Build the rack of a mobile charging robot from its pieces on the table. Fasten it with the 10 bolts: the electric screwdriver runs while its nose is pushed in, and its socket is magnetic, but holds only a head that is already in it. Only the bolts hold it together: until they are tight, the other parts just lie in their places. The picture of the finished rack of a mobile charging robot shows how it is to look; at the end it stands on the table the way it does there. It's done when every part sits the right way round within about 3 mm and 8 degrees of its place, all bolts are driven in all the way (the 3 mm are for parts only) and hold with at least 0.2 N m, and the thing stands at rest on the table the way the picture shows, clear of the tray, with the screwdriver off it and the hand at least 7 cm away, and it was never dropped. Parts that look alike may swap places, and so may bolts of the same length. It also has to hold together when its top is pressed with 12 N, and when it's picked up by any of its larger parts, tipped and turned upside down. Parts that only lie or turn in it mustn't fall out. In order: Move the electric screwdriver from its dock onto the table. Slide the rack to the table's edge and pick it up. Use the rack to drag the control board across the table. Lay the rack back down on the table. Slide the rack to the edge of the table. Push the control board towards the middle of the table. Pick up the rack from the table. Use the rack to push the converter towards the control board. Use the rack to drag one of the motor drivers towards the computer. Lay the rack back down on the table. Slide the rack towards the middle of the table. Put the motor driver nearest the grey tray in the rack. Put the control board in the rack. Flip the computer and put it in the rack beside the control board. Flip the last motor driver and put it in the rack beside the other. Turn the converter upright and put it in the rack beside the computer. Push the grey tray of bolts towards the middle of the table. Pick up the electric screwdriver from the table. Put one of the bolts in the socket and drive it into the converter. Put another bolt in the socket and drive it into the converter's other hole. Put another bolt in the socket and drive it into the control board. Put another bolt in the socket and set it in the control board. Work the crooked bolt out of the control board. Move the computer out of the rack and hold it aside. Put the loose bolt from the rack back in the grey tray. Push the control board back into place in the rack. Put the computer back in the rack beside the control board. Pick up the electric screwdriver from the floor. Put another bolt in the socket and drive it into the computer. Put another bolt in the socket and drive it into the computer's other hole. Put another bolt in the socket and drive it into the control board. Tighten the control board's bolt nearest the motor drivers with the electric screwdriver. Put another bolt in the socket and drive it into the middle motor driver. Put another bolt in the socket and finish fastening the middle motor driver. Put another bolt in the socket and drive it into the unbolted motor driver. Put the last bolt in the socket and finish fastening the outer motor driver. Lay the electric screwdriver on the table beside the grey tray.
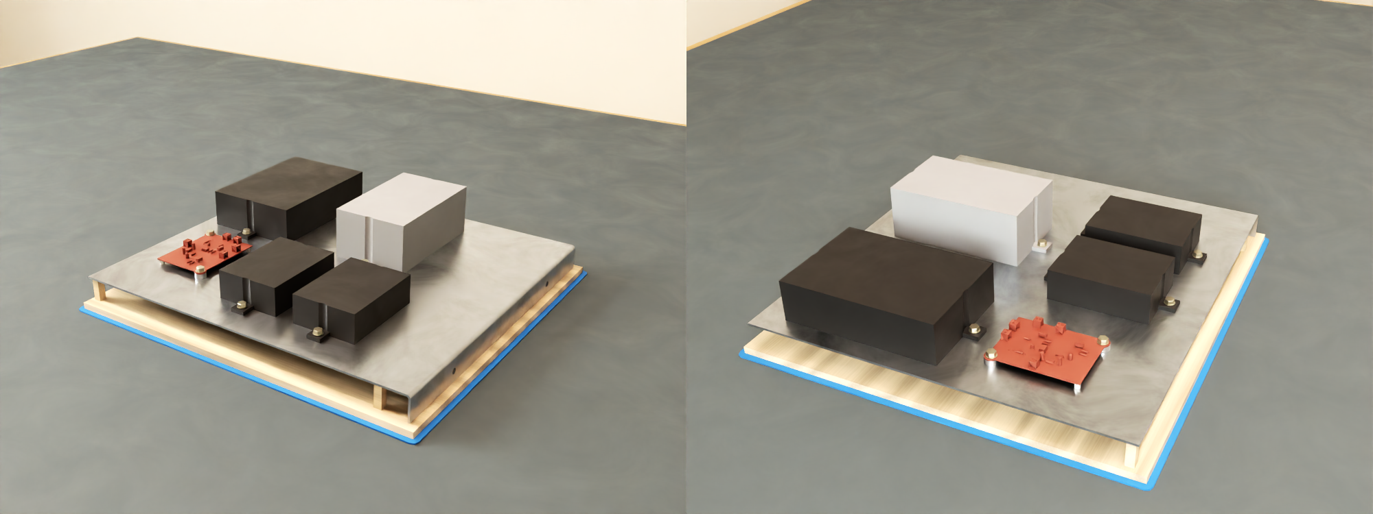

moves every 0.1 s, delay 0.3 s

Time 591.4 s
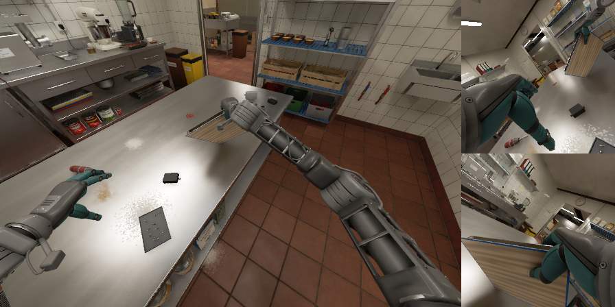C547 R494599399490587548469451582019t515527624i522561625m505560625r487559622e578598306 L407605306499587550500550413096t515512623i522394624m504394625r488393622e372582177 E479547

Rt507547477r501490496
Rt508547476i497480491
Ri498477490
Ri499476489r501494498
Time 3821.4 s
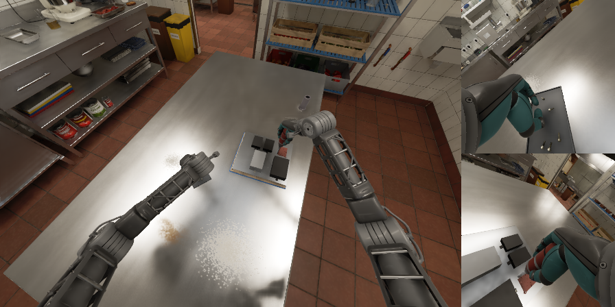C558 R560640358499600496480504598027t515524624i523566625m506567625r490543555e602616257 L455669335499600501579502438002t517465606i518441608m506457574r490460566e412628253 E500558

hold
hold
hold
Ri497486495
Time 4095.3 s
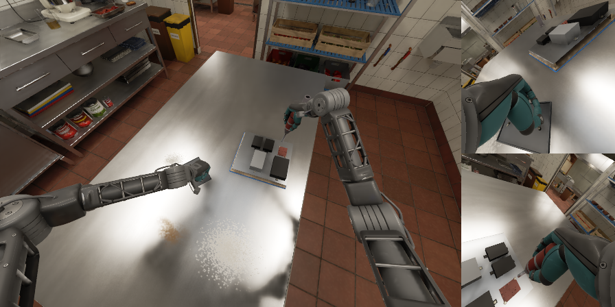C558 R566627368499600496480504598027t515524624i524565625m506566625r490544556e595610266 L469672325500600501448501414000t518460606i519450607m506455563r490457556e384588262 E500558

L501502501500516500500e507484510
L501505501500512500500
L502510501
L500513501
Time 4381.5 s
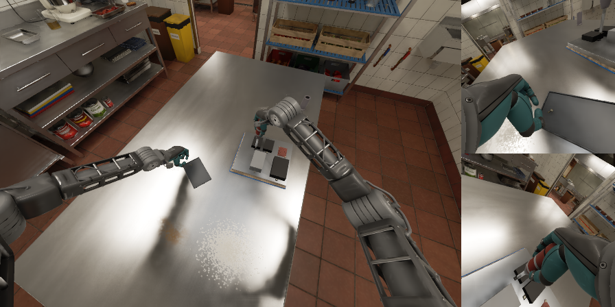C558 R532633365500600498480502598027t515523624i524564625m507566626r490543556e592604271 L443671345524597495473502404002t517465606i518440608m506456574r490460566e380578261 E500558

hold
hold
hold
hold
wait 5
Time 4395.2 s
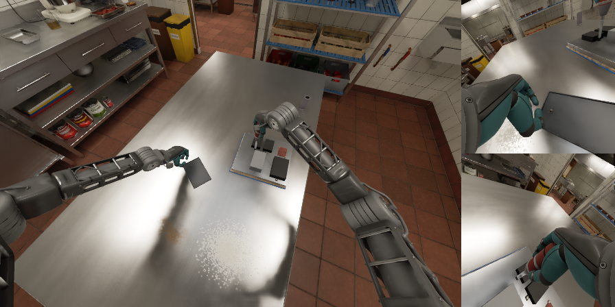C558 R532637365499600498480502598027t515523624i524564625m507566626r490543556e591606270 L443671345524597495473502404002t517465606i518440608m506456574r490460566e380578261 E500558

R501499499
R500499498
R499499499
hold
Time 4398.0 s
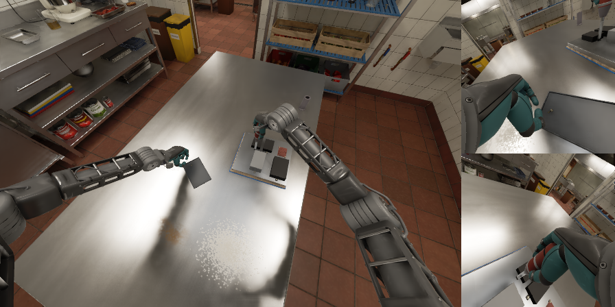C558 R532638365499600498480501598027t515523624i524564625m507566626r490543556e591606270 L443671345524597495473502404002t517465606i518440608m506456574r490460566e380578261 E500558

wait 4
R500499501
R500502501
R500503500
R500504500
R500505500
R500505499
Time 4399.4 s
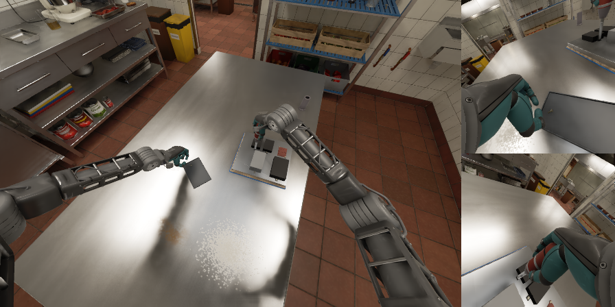C558 R532639365499600498480502598027t515523624i524564625m507565625r490543556e591607270 L443671345524597495473502404002t517465606i518440608m506456574r490460566e380578261 E500558

hold
hold
R500506499
hold
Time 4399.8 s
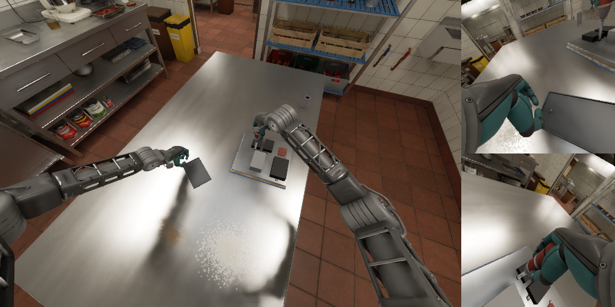C558 R532640365499600498480502598027t515523624i524564625m507565625r490543556e591607270 L443671345524597495473502404002t517465606i518440608m506456574r490460566e380578261 E500558

hold
hold
R501506499
hold
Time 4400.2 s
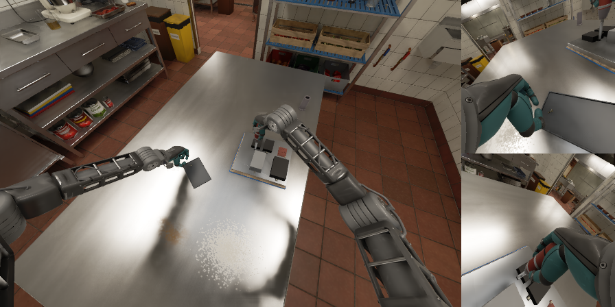C558 R532640365499600498480502598027t515523624i524564625m507565625r490543556e591607270 L443671345524597495473502404002t517465606i518440608m506456574r490460566e380578261 E500558

hold
R500506499
hold
hold
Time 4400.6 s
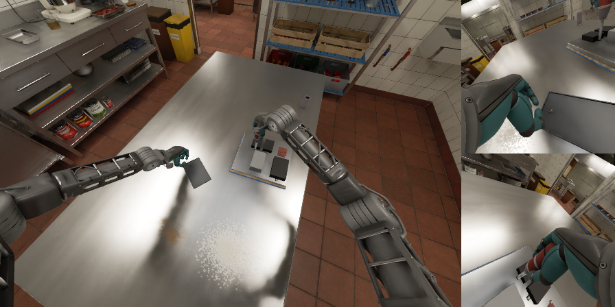C558 R532640365499600498480502598027t515523624i524564625m507565625r490543556e591607270 L443671345524597495473502404002t517465606i518440608m506456574r490460566e380578261 E500558

hold
R500506499
hold
hold
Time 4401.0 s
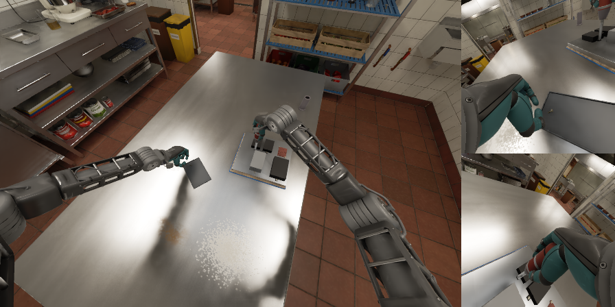C558 R532640365499600498480502598027t515523624i524564625m507565625r490543556e591607270 L443671345524597495473502404002t517465606i518440608m506456574r490460566e380578261 E500558

R500506499
hold
Ri498487496
R501506499
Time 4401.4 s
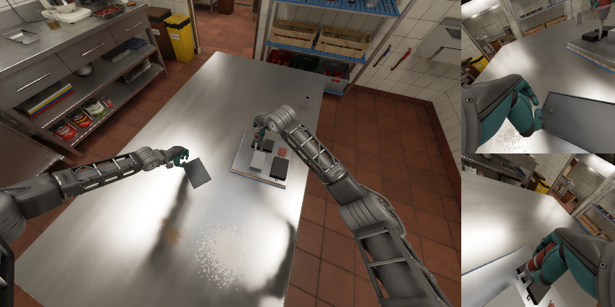C558 R532640365499600498480502598027t515523624i524564625m507565625r490543556e591607270 L443671345524597495473502404002t517465606i518440608m506456574r490460566e380578261 E500558

hold
hold
R500506499
hold
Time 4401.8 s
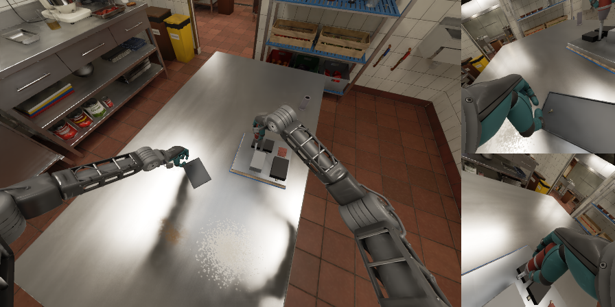C558 R532641365499600498480502598027t515523624i524564625m507565625r490543556e591607270 L443671345524597495473502404002t517465606i518440608m506456574r490460566e380578261 E500558

hold
hold
R500506499
Rt508531490i498490496m497483493
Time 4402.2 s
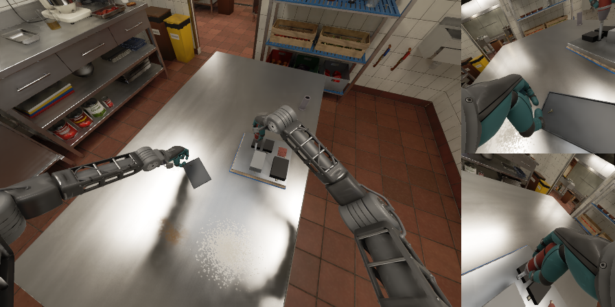C558 R532641365499600498480502598027t515523624i524564625m507565625r490543556e591607270 L443671345524597495473502404002t517465606i518440608m506456574r490460566e380578261 E500558

Rt511532490m497483493
Ri498489496e471536488
Rm500484493
Rm500485494
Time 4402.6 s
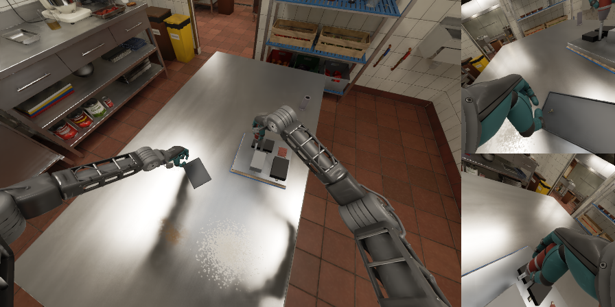C558 R532641365498600498480501598027t513522624i524563625m506566625r490543556e591607270 L443671345524597495473502404002t517465606i518440608m506456574r490460566e380578261 E500558

R502503499
R503500499t510532490i498490497m498483493
R502496499
R500495499t505531489i497488496m499484493
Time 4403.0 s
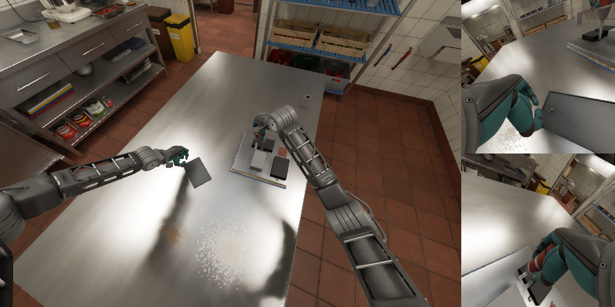C558 R532640365498600498479501598026t510522624i524562624m507566626r490543556e584615267 L443670345524597495473502404002t517465606i518440608m506456574r490460566e380577261 E500558

R500492500i497487495
R501488500t502530489
R501482501i498486495
R501480501
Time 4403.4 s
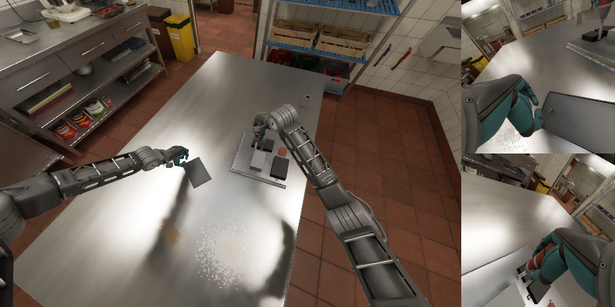C558 R532639365499600498480502598027t517523624i524564625m505566626r490543556e584615267 L443670345524597495473502404002t517465606i518440608m506456574r490460566e380577261 E500558

R500478501t500530490
R500477500
R500482500
hold
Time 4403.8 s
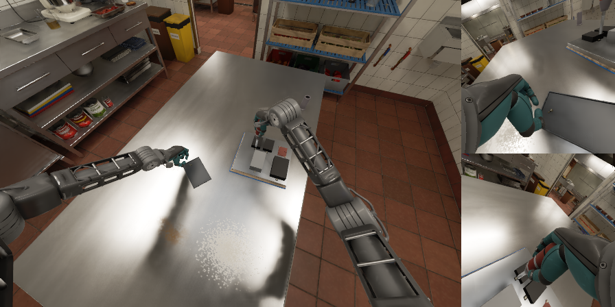C558 R533632365499600498480501598027t518523624i524564625m506566625r490543556e584613269 L443670345524597495473502404002t517465606i518440608m506456574r490460566e380577261 E500558

hold
Rt500530490
hold
hold
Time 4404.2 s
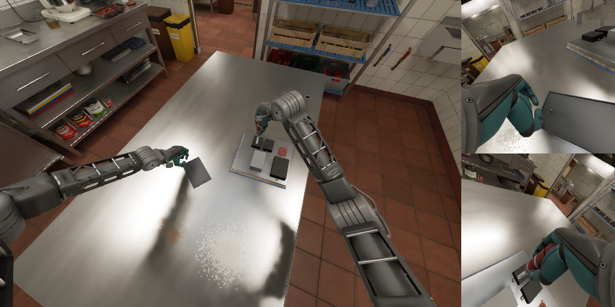C558 R533627365499600498480502598027t517523624i524564625m506566625r490543556e584610270 L443670345524597495473502404002t517465606i518440608m506456574r490460566e380577261 E500558

hold
Rt500530490
hold
hold
hold
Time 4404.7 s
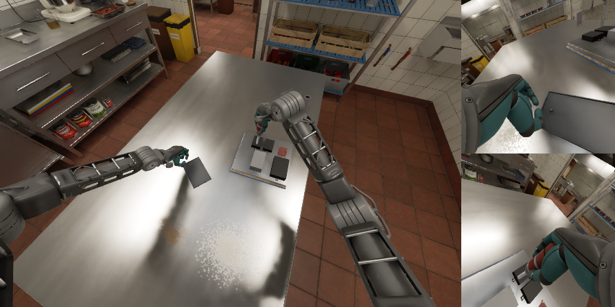C558 R533627365499600498480502598027t516523624i524564625m506566626r490543556e584610270 L443670345524597495473502404002t517465606i518440608m506456574r490460566e380577261 E500558

hold
hold
Rt500530490
hold
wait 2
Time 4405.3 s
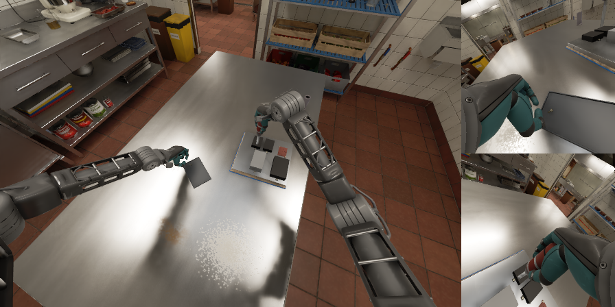C558 R533627365499600498480502598027t516523624i524564625m506566626r490543556e584611270 L443670345524597495473502404002t517465606i518440608m506456574r490460566e380577261 E500558

hold
hold
hold
hold
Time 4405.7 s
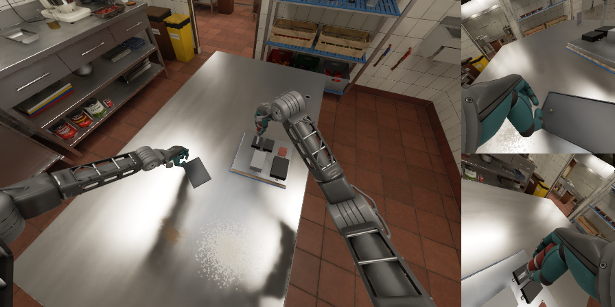C558 R533627365499600498480502598027t515523624i523564625m506566626r490543556e584611270 L443670345524597495473502404002t517465606i518440608m506456574r490460566e380577261 E500558

Ri498487496
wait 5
Rm500484494
hold
hold
Rm500484493
hold
hold
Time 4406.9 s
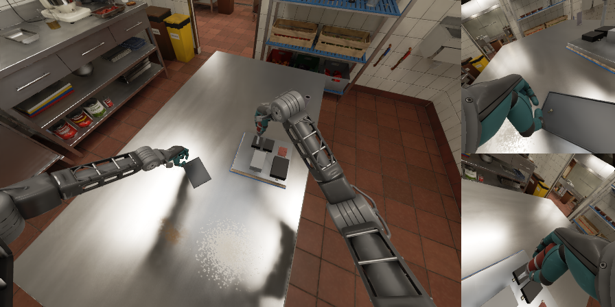C558 R533627365499600498480502598027t515523624i523564625m506566626r490543556e584611270 L443670345524597495473502404002t517465606i518440608m506456574r490460566e380577261 E500558

hold
hold
hold
hold
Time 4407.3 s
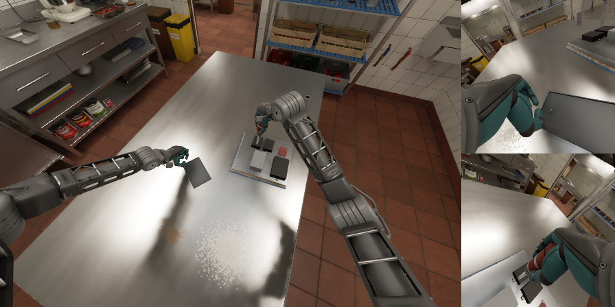C558 R533627365499600498480502598027t514523624i524564625m507566626r490543556e584611270 L443670345524597495473502404002t517465606i518440608m506456574r490460566e380577261 E500558

hold
hold
hold
hold
hold
Rt502531489
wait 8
Rt503531490
hold
hold
Rt503531489
hold
hold
hold
hold
hold
